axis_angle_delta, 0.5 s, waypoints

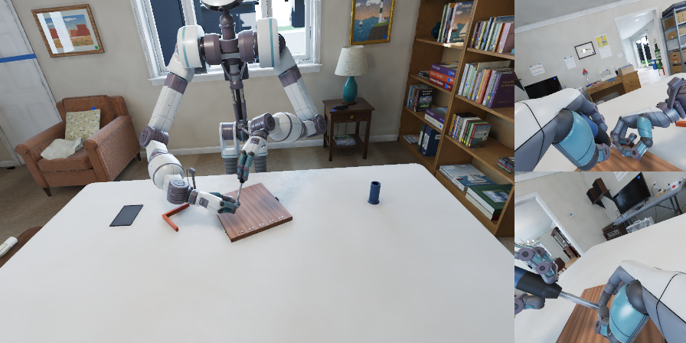R 581 23 74, -46 79 -41, 87 49 -3, 0, tips 22 50 133, 28 65 136, 9 55 85. L 539 58 182, 36 -29 -89, -92 2 -39, 21, tips 22 -37 153, 34 -79 154, 9 -78 155. Base. Camera 1546 199 760, -87 -7 -49, -4 100 -9

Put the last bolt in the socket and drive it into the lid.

right position: 0.1 -0.1 -0.3; rotation: 0.84 0.26 0.48 0.1; thumb: 0.3 0.4 -0.2; index: 0.1 -0.3 -0.1; middle: 0.0 0.0 0.0
left position: 0.0 -0.1 -0.2; gripper: 0.7; thumb: 0.4 -3.1 -1.1; index: -0.3 1.6 -0.5; middle: -0.1 1.5 -0.7
base: 0.0 0.0 0.0
